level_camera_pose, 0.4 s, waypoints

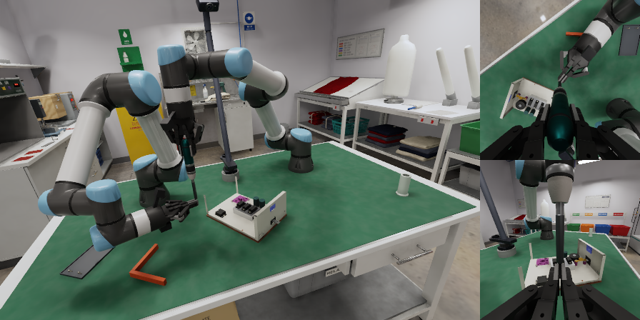R -208 433 680, 80 6 60, 60 0 -80, 2. L -190 233 694, -1 100 -1, -96 0 27, 30. Camera 1360, -3 38 92, 100 8 0
R448608420580506560560500420002 L452558423499600499404500527030

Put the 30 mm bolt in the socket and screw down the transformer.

R448608420580506560560500420017 L452558423499600499404499527020
